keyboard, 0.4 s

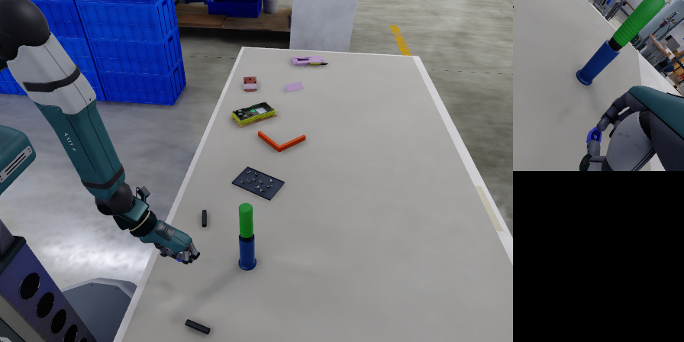R -192 739 503, 0 100 0, 96 0 -27, 9, tips 18 29 107, 18 62 108, 7 44 66. Base. Camera 1551, 0 66 75, 100 0 0

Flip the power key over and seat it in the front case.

> d22 r10 w70 k1 q9 x9
